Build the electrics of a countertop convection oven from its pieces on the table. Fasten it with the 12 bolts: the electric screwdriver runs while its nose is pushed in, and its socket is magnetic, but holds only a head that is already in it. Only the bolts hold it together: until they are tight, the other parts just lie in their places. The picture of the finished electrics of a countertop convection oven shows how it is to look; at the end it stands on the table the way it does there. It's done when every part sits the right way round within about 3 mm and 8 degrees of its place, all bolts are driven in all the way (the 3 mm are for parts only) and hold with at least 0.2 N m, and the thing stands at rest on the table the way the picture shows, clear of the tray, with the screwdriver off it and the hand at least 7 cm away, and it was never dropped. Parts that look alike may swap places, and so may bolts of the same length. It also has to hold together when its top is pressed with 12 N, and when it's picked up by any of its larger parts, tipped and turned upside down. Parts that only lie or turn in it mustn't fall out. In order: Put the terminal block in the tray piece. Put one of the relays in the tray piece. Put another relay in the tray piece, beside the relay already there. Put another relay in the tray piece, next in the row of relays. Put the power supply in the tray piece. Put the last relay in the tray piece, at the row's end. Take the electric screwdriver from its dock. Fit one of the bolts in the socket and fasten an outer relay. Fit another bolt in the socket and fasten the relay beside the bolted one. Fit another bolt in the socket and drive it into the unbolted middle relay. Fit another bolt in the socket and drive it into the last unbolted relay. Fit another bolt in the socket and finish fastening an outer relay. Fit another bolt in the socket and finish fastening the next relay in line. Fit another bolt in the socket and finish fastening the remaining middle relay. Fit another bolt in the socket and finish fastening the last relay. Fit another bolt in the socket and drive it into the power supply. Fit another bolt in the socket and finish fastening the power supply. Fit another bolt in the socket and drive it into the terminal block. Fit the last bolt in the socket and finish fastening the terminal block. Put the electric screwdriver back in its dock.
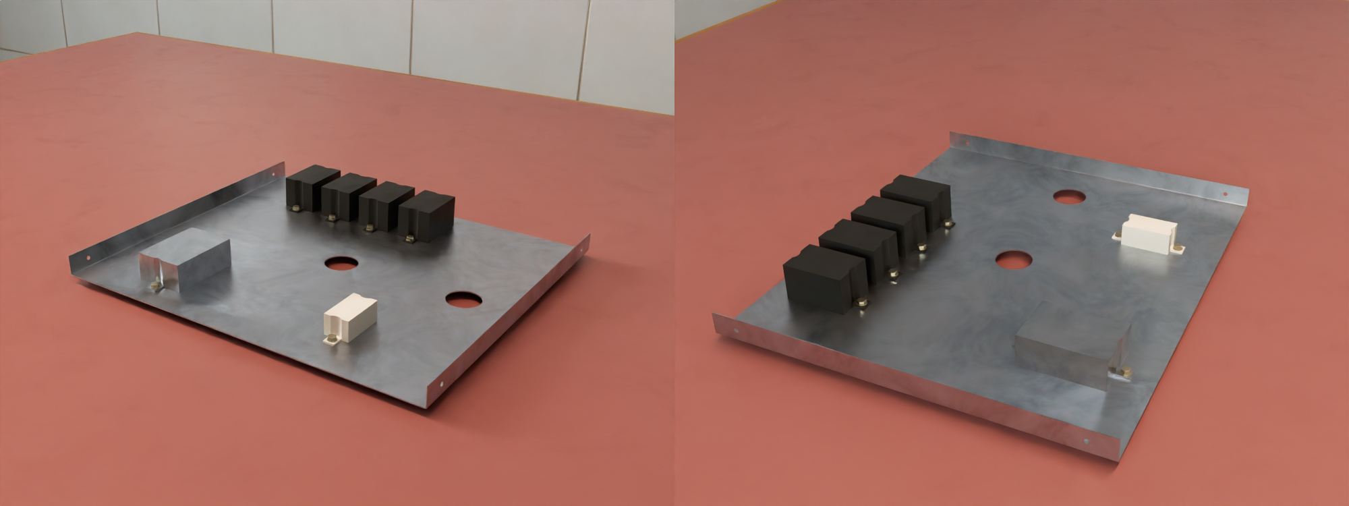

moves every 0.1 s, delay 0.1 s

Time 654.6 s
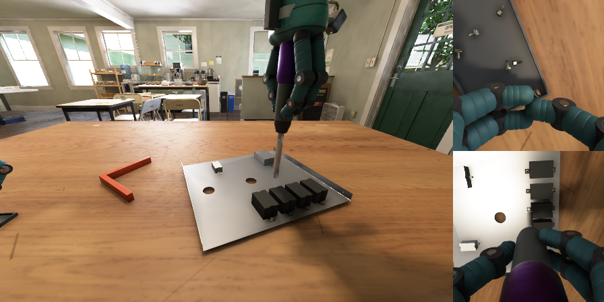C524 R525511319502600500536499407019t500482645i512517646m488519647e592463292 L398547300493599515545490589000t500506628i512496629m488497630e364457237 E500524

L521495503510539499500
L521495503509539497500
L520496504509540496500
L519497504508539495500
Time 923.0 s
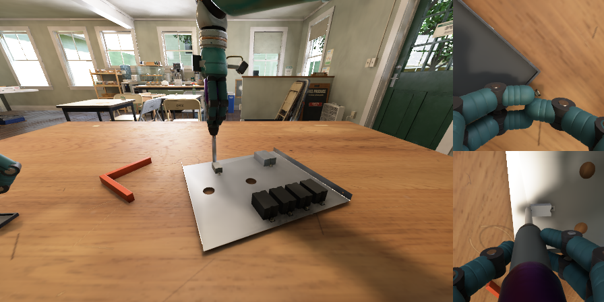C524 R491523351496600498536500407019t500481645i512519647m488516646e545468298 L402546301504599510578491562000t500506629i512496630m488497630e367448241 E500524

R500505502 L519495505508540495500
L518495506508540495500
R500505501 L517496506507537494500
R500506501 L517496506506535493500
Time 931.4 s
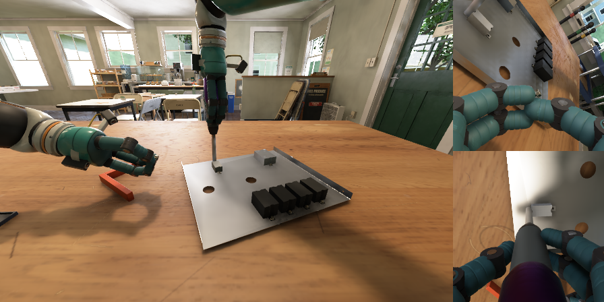C525 R490527352496600498537499407019t500482645i512519647m488517646e544473299 L466543318593534510533426442000t500505629i512497630m488497630e374482261 E500524

R500485500
R500475500500499500500
R500473496500494501500i500473488
R498473490501487503500
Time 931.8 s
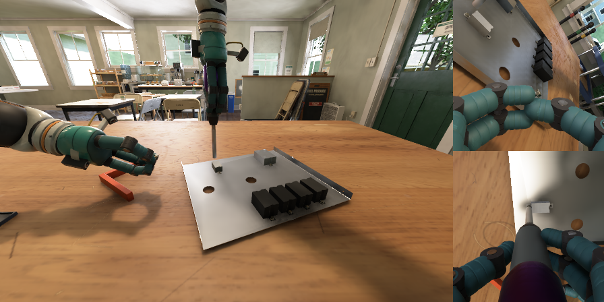C525 R490520352496600498538500408019t500482645i512519647m488517646e544469299 L466542318593534510533426441000t500505629i512497630m488497630e374482261 E500524

R496476484501478505500
R494481479501471506500
R494484477502468506500
R496485477502468506500
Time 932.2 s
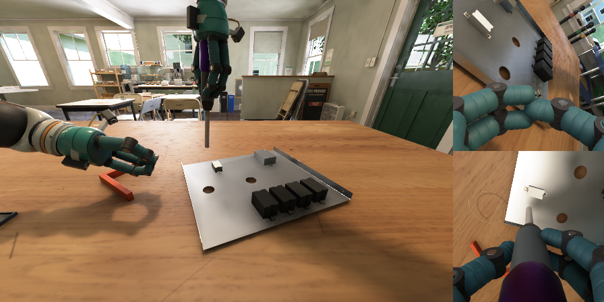C525 R488510344489599497568505427019t500482645i512519647m488517646e551466300 L466543318593534510533426442000t500505629i512497630m488497630e374482261 E500524

R496485477503468507500
R495484476504467507500
R495483475505467507500
R495483475505467507500
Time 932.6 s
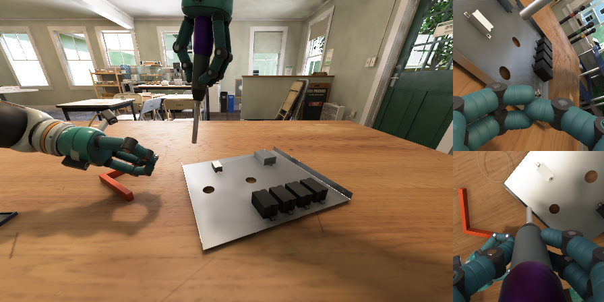C525 R486503334481598496593517468019t500482645i512519647m488517646e559465300 L466543318593534510533426442000t500505629i512497630m488497630e374482261 E500524

R496484476506467508500
R496484477507467508500
R496488479506471507500
R494493482505475506500
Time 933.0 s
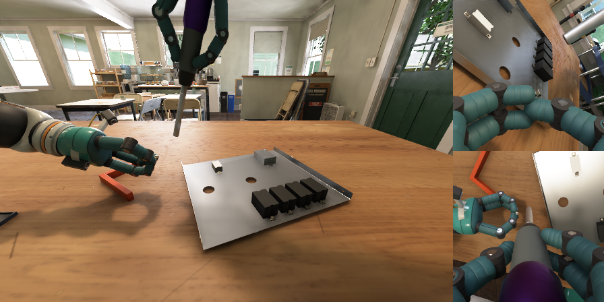C525 R484496323472596494594528518019t500482645i512519647m488517646e565466300 L466543318593534510533426442000t500505629i512497630m488497630e374482261 E500524

R493502487504482504500
R493512493502491502500
R493515497
R495511499
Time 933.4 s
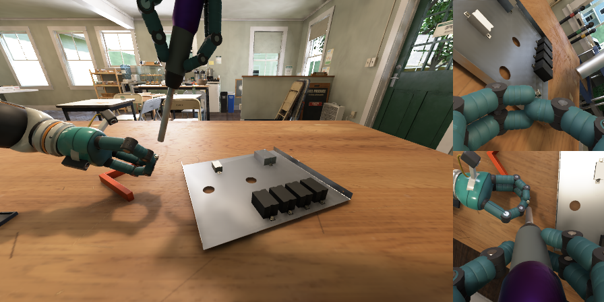C525 R481499318469595492586532540019t500482645i512519647m488517646e566468300 L466543318593534510533426442000t500505629i512497630m488497630e374482261 E500524

R498506499500500500500
hold
R500499500
hold
hold
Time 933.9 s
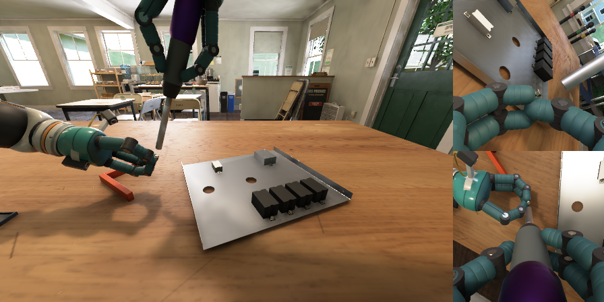C525 R480501318469595492586532540019t500482645i512519647m488517646e565470300 L466543318593534510533426442000t500505629i512497630m488497630e374482261 E500524

hold
hold
hold
hold
hold
hold
hold
hold
hold
hold
hold
hold
hold
Rt500530484
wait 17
R500500501
R499501502
R498502502
R498503503
